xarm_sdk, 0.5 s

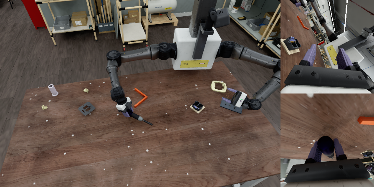R 464 -500 833, 19 32 -93, -86 51 0, 38. L 404 145 928, -36 -91 21, -49 37 79, 61. Base. Camera 1165 -409 1824, -66 -1 -75, 1 100 -2
right.set_servo_cartesian([463.8, -499.8, 833.2, 179.9, 21.8, -120.6])
right.set_gripper_position(339)
left.set_servo_cartesian([403.9, 145.2, 928.3, 75.4, -35.3, -12.9])
left.set_gripper_position(549)
base.move(0.0, 0.0, 0.0)

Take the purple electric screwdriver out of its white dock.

right.set_servo_cartesian([464.1, -499.5, 837.8, 179.9, 22.2, -120.6])
right.set_gripper_position(9)
left.set_servo_cartesian([404.1, 145.2, 928.2, 75.4, -35.3, -12.9])
base.move(2.7, 0.6, 0.3)
